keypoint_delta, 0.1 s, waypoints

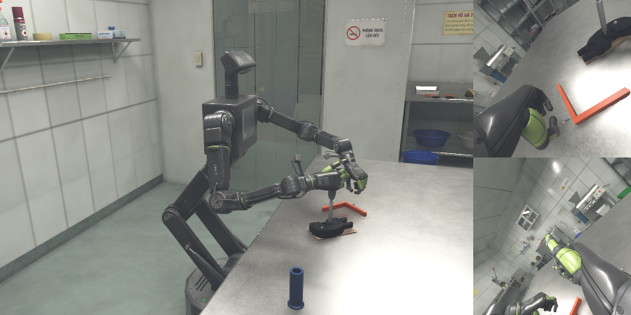R 386 506 1445, 60 -3 80, 80 -9 -60, 0, tips 67 94 80, 22 43 73, 5 41 73, -11 39 71, -29 43 72. L 507 689 1633, 2 100 -3, -44 4 90, 4, tips 17 -34 106, 18 -61 108, 6 -44 74, -10 -40 66, -22 -39 60. Base. Camera 749, -1 30 95, 100 2 0

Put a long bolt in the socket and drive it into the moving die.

R500503500500497500500498500t498502500i501501497m500501495r500501495l500500498 L499500499501500506504499497t501500500i500500500m500500500r500500500l500500500 B500500500
